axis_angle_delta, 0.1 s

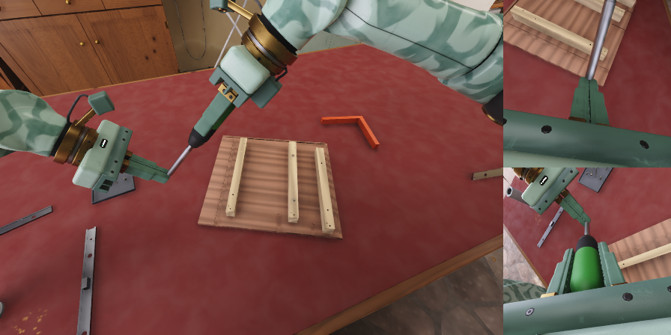R 491 18 997, -1 64 -77, 87 -37 -32, 30. L 490 125 883, 0 -72 -69, -100 0 0, 0. Base. Head -8 50. Camera 216 -10 1209, 64 -9 -77, -13 -99 0

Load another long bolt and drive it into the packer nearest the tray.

right position: 0.0 0.0 0.0; rotation: 0.64 -0.60 -0.49 0.2; gripper: 2.0
left position: 0.0 0.0 0.0; rotation: -0.90 0.02 -0.44 0.1
base: 0.0 0.0 0.0
head: 0.1 0.0
